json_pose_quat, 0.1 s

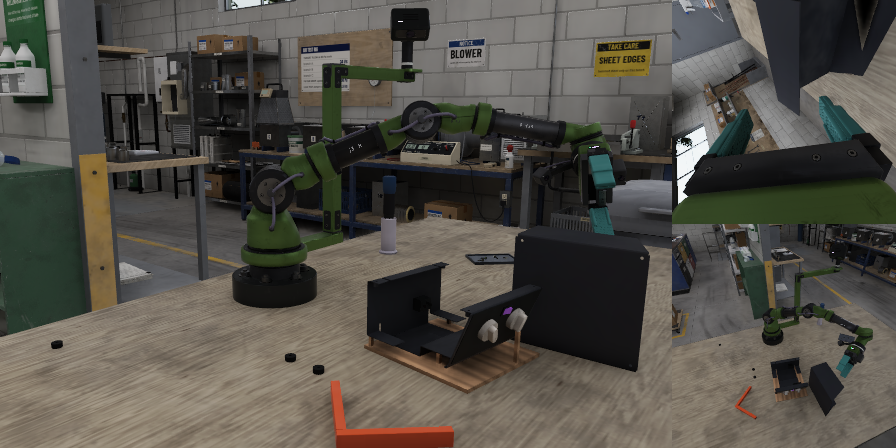R 562 185 216, 41 -79 -46, -6 48 -88, 94. Camera 821 -805 378, -62 76 -20, 77 64 0
{"arm": {"position": [0.562, 0.185, 0.216], "rotation": [0.164, -0.132, 0.844, -0.493], "gripper": 0.094}}

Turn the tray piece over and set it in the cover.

{"arm": {"position": [0.569, 0.178, 0.225], "rotation": [0.155, -0.114, 0.884, -0.425]}}
